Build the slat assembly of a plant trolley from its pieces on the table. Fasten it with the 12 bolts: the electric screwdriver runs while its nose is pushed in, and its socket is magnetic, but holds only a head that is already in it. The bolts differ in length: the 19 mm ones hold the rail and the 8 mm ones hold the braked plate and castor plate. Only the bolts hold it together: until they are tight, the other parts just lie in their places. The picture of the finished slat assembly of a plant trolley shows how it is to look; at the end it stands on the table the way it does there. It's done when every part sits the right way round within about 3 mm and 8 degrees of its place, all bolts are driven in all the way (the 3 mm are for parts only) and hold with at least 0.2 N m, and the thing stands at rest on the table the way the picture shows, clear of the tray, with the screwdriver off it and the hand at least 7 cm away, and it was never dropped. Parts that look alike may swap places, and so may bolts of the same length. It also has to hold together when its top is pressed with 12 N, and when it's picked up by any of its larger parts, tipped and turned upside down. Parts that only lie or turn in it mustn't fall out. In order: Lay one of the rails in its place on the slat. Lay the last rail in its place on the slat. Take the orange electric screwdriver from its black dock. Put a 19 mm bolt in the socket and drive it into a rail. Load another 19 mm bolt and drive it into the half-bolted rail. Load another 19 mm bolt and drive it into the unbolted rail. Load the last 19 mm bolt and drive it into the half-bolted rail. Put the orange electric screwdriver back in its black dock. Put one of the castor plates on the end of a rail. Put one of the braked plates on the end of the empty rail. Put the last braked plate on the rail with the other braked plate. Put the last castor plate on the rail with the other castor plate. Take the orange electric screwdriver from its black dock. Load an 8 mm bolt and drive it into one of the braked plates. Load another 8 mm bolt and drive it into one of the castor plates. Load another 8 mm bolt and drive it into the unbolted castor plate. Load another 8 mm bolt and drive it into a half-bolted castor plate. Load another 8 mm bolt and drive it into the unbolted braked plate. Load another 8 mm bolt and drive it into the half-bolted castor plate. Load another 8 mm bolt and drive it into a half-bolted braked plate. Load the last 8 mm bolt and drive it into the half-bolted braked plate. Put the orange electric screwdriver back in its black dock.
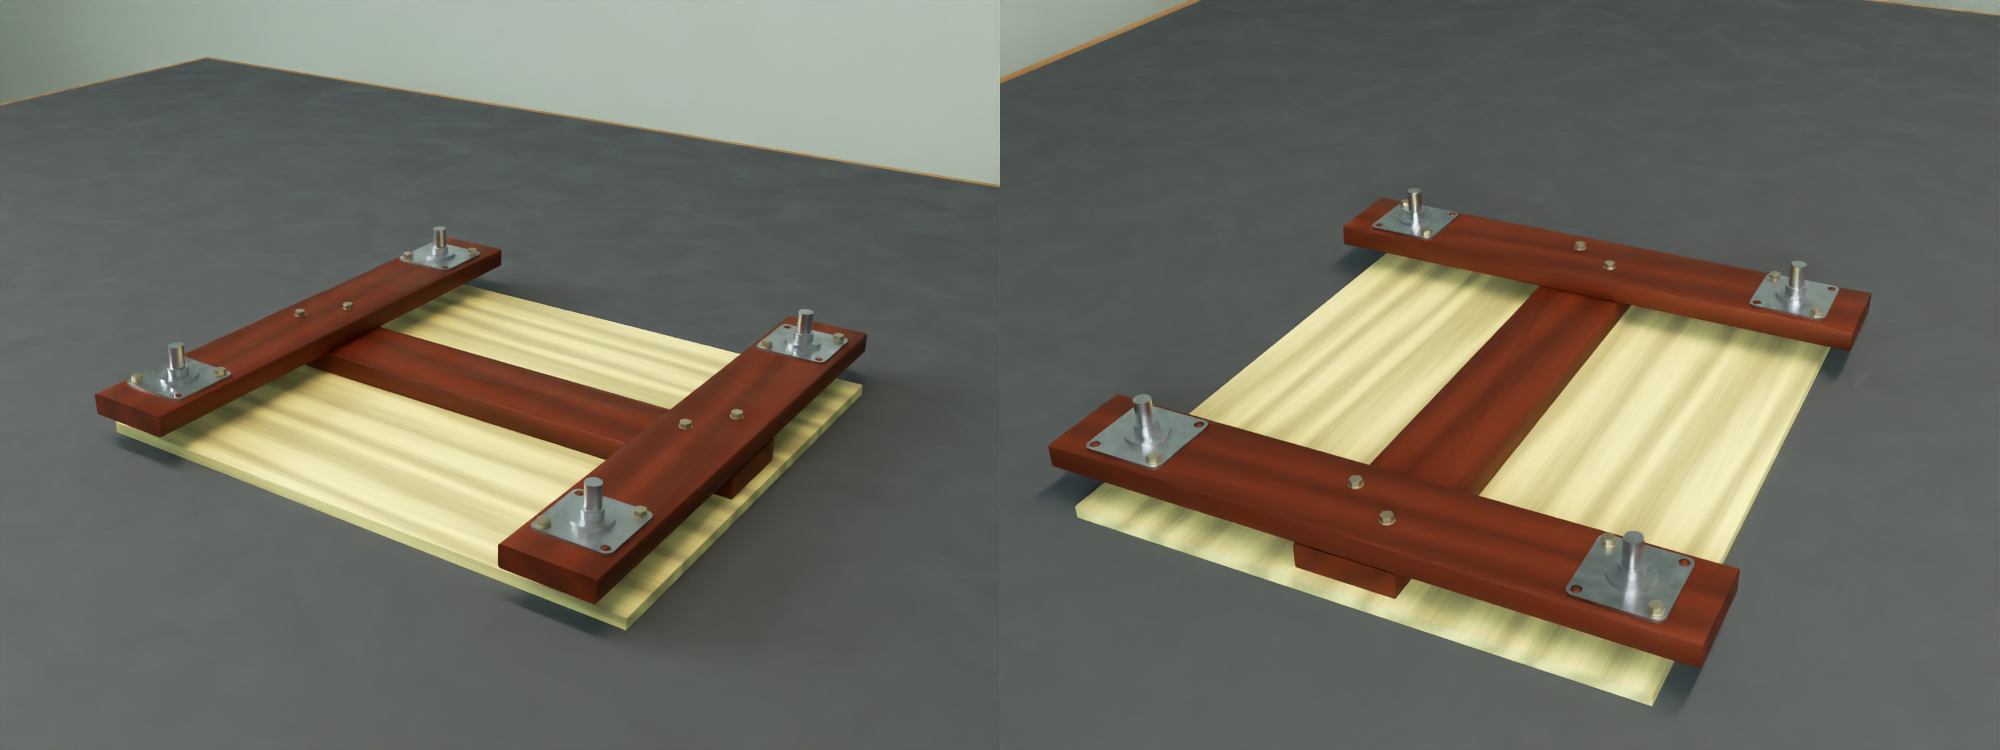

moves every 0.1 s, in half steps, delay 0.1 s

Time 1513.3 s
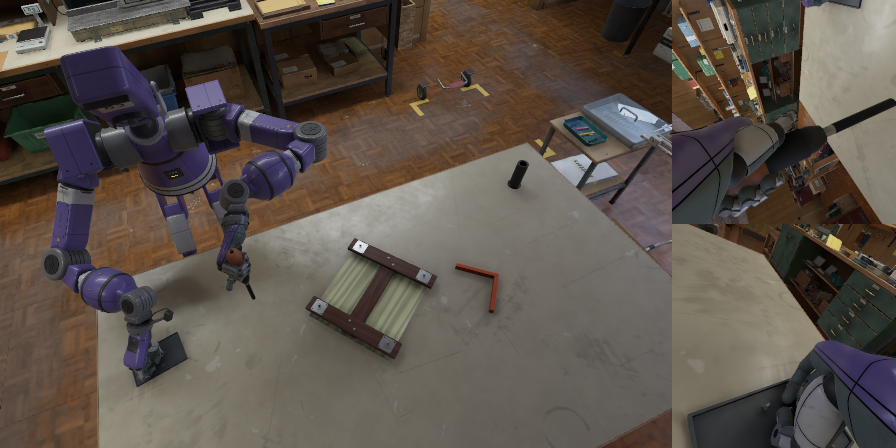C553 R357781339510599496467500406000t517536606i518558608m506543574r490540566e293734400 L443702362568535435571491570000t565404579i521471572m505475564r489475558e474687466

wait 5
R500502500
hold
hold
hold
R500502500
R498502501
hold
R496502502
R496502502
R496502502
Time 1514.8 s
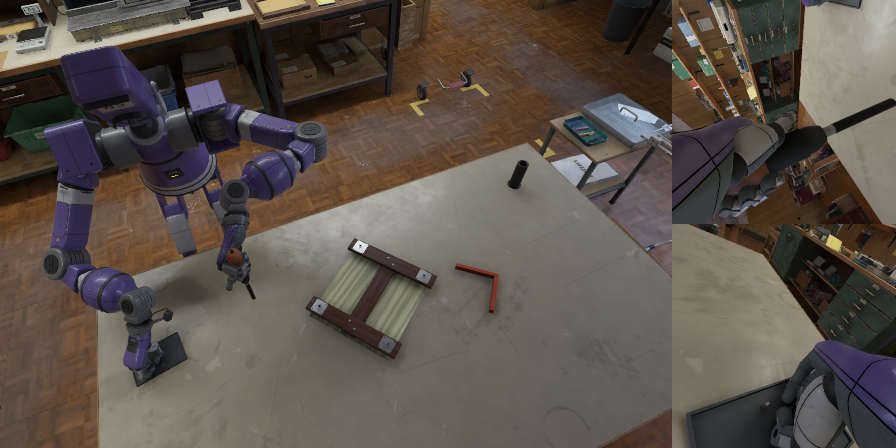C553 R357781339510599496467499406000t517536606i518558608m506543574r490541566e293734400 L443702362568535435571491570000t565404579i521471572m505475564r489475558e474687466

Rt500501500i500499500
Rt500505500i500495500
hold
Ri500495500
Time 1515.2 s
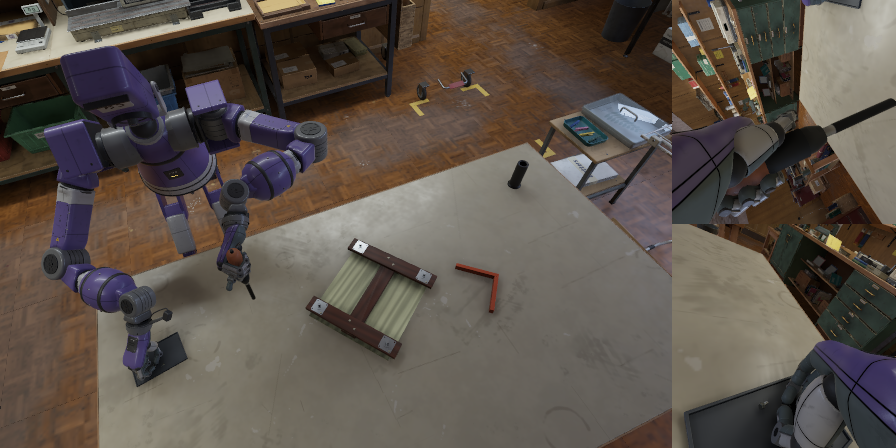C553 R356781340510599496467499406000t517539606i519555608m506543574r490541566e292734400 L443702362568535435571491570000t565404579i521471572m505475564r489475558e474687466

R500502500t500503500i500496500
Rt500499500i500499500
Rt501502498i501497498m500501498r500500498
Rt501503497i501496497m500500497r500500497
